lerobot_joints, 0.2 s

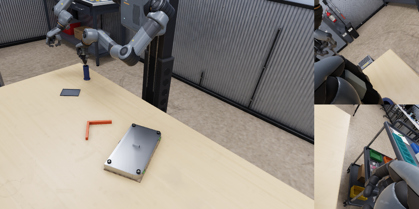R joints 67 104 -106 103 -123 17 -122, 461 -469 183, 1 1 -100, 97 -25 1, 3, tips 17 33 107, 25 60 109, 6 44 75, -13 40 67. L joints 44 10 -79 100 32 -56 17, 343 -239 166, 1 -2 -100, -18 98 -2, 23, tips 16 -29 123, 26 -71 124, 6 -67 124, -14 -42 56. Torso joints 772. Base. Camera 917 1173 848, -55 -61 -57, -78 62 9
{"right_j1.pos": 67.3, "right_j2.pos": 104.5, "right_j3.pos": -106.3, "right_j4.pos": 103.0, "right_j5.pos": -122.5, "right_j6.pos": 17.4, "right_j7.pos": -122.0, "right_grip.pos": 3, "right_thumb_x.pos": 17.1, "right_thumb_y.pos": 33.1, "right_thumb_z.pos": 107.5, "right_index_x.pos": 25.2, "right_index_y.pos": 60.2, "right_index_z.pos": 108.8, "right_middle_x.pos": 5.6, "right_middle_y.pos": 44.0, "right_middle_z.pos": 74.7, "right_ring_x.pos": -13.1, "right_ring_y.pos": 40.5, "right_ring_z.pos": 66.8, "left_j1.pos": 43.5, "left_j2.pos": 9.6, "left_j3.pos": -79.1, "left_j4.pos": 100.2, "left_j5.pos": 32.1, "left_j6.pos": -56.4, "left_j7.pos": 17.3, "left_grip.pos": 24, "left_thumb_x.pos": 16.4, "left_thumb_y.pos": -29.0, "left_thumb_z.pos": 122.9, "left_index_x.pos": 25.7, "left_index_y.pos": -70.6, "left_index_z.pos": 124.2, "left_middle_x.pos": 5.6, "left_middle_y.pos": -67.2, "left_middle_z.pos": 124.5, "left_ring_x.pos": -13.5, "left_ring_y.pos": -42.5, "left_ring_z.pos": 56.4, "t1.pos": 772.3, "forward.pos": 0.0, "left.pos": 0.0, "turn_left.pos": 0.0}

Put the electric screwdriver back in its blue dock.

{"right_j1.pos": 67.3, "right_j2.pos": 104.5, "right_j3.pos": -106.2, "right_j4.pos": 103.1, "right_j5.pos": -122.6, "right_j6.pos": 17.4, "right_j7.pos": -121.9, "right_grip.pos": 3, "right_thumb_x.pos": 17.1, "right_thumb_y.pos": 33.1, "right_thumb_z.pos": 107.5, "right_index_x.pos": 24.9, "right_index_y.pos": 60.4, "right_index_z.pos": 108.9, "right_middle_x.pos": 5.6, "right_middle_y.pos": 44.0, "right_middle_z.pos": 74.7, "right_ring_x.pos": -13.2, "right_ring_y.pos": 40.6, "right_ring_z.pos": 67.2, "left_j1.pos": 42.7, "left_j2.pos": 9.4, "left_j3.pos": -80.0, "left_j4.pos": 98.8, "left_j5.pos": 31.2, "left_j6.pos": -54.8, "left_j7.pos": 17.0, "left_grip.pos": 9, "left_thumb_x.pos": 21.9, "left_thumb_y.pos": -61.0, "left_thumb_z.pos": 109.8, "left_index_x.pos": 25.7, "left_index_y.pos": -51.7, "left_index_z.pos": 118.2, "left_middle_x.pos": 4.6, "left_middle_y.pos": -52.7, "left_middle_z.pos": 118.5, "left_ring_x.pos": -13.4, "left_ring_y.pos": -42.1, "left_ring_z.pos": 56.7, "t1.pos": 772.4, "forward.pos": 0.0, "left.pos": 0.0, "turn_left.pos": 0.0}
